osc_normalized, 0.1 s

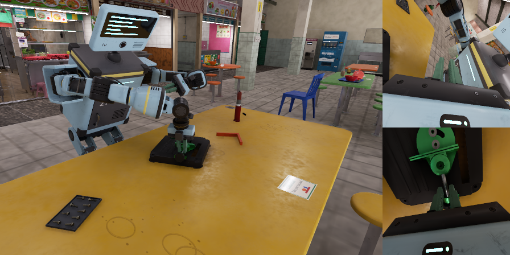R 629 -24 64, -6 15 -99, 91 42 1, 15. L 384 119 280, -30 -94 -18, -71 9 70, 13. Base. Camera 1244 -763 529, -57 74 -35, 79 62 3

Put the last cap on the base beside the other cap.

[0.004, -0.003, 0.047, 0.000, 0.000, 0.000, 0.73, 0.000, 0.000, 0.000, 0.000, 0.000, 0.000, 0.77, 0.000, 0.000, 0.000]
